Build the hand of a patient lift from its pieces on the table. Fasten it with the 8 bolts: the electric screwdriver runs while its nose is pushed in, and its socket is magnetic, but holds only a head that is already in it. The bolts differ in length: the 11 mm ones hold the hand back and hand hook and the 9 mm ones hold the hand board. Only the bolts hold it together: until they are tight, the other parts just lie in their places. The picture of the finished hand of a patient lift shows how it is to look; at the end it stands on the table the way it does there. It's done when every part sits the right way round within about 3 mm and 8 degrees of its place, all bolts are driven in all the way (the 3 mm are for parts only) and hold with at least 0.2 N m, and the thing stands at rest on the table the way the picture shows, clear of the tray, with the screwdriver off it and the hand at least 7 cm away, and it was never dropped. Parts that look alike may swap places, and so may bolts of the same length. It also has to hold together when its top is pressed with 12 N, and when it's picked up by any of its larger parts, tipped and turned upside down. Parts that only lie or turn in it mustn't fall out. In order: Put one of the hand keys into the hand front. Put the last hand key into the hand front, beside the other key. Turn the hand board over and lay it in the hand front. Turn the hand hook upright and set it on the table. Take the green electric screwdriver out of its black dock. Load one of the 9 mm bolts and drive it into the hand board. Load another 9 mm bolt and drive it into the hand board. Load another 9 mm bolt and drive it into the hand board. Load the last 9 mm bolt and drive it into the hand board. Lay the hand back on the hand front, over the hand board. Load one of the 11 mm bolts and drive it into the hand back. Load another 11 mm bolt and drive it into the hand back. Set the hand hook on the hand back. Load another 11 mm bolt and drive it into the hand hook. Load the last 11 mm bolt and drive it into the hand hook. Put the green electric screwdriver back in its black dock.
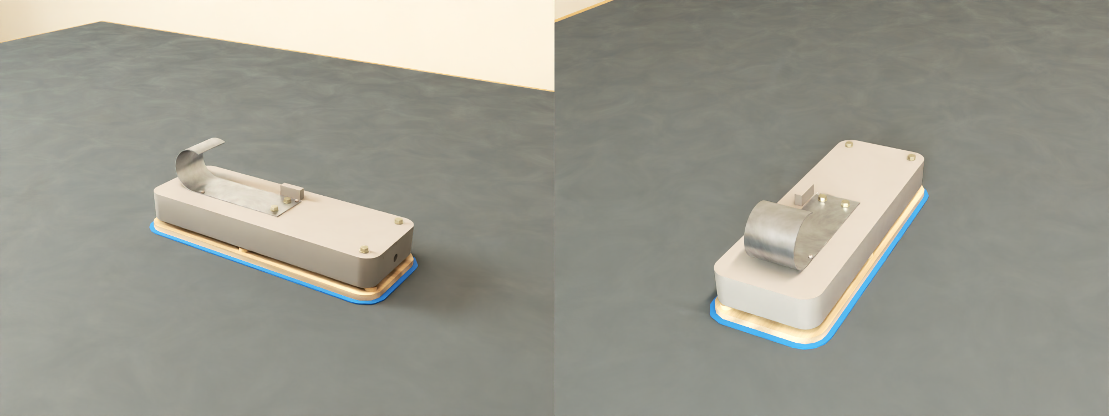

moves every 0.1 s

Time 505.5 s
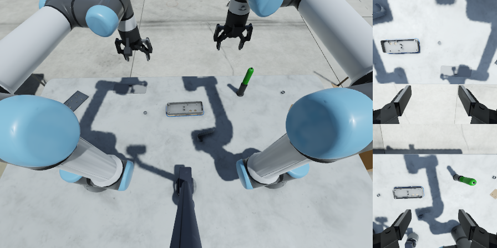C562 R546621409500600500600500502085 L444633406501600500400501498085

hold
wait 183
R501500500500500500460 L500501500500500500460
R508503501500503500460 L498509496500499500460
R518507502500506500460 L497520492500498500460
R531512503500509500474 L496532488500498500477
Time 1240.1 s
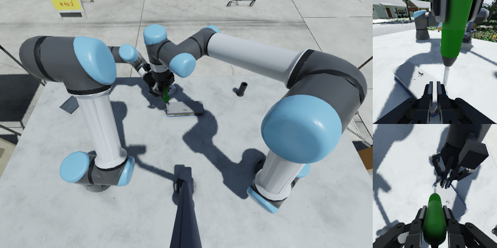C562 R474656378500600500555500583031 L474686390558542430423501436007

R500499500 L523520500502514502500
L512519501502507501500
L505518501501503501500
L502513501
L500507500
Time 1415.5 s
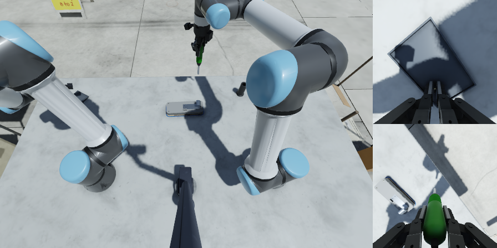C562 R517649438500600500561500580031 L320705397500600500541500409006

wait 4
L500498501
L500494501
L501491501
L502492501
L504495502
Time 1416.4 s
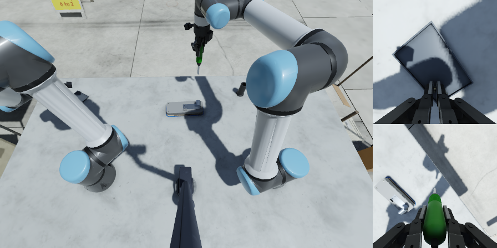C562 R517649438500600500561500580031 L320703397500600500541500409006

L507498503
L508500504
L506500504
L504502503
L502505501
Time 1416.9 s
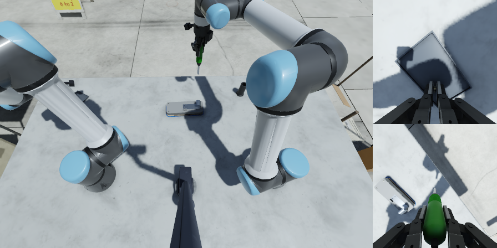C562 R517649438500600500561500580031 L323702399500600500541500409006

L501508500
L500507500
L500506499
hold
hold
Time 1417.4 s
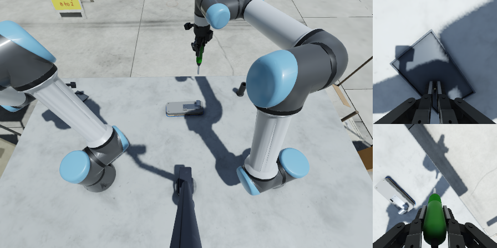C562 R517649438500600500561500580031 L324705399500600500541500409006

hold
hold
hold
hold
hold
L500500500500500500504
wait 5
L500499500
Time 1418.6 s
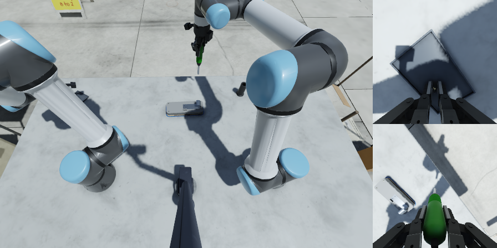C562 R517649438500600500561500580031 L324705399500600500541500409011

L498493500
L496487500
L493486498
L491490496
L494494497
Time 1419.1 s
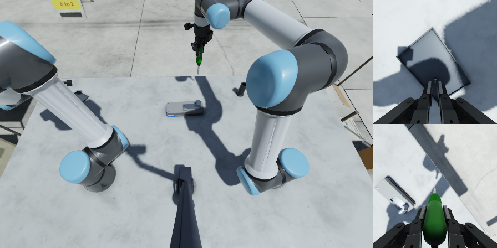C562 R517649438500600500561500580031 L321700398500600500541500409011

L498498499
hold
L500500500500500500503
L500500500
L500500500500500500494
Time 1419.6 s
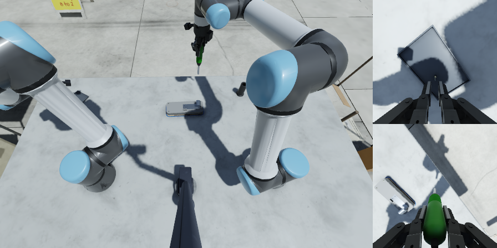C562 R517649438500600500561500580031 L320700398500600500541500409014

hold
hold
hold
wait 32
L500501500500501500500
L499506499500504500500
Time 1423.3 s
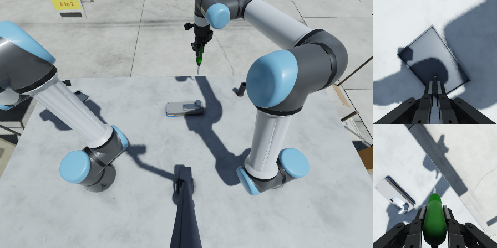C562 R517649438500600500561500580031 L320700398500600500540500409006

L498512499500508500500
L498510499500507500500
hold
hold
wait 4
L500501500
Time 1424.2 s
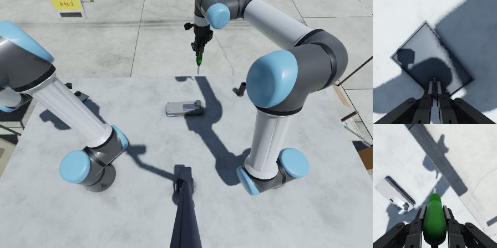C562 R517649438500600500561500580031 L320703397500600500533500406006

L500503500
L500504500
L500504500
L499503500
hold
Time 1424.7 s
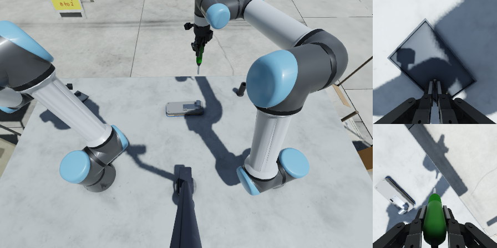C562 R517649438500600500561500580031 L319705397500600500533500406006

hold
L500500500
L500501500
hold
L500501500
L500502500
hold
L500500500
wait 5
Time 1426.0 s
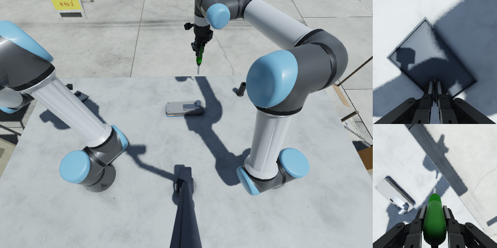C562 R517649438500600500561500580031 L319705397500600500533500406006

L500500500500500500495
hold
hold
hold
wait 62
R496497498500501500500 L500495500
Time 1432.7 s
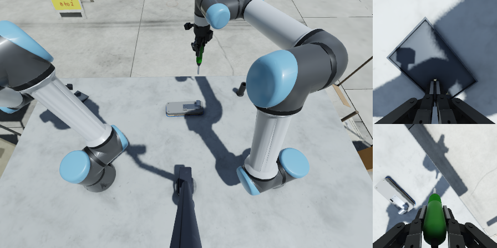C562 R517649438500600500561500580031 L319705397500600500533500406002

R488494493500503500500 L501485500
R477491487500505500500 L505476500500501498500
R467488482500508500500 L515472499500503494500
R460485478500510500500 L528474498501505489500
R457484476500510500500 L542482497502508483500
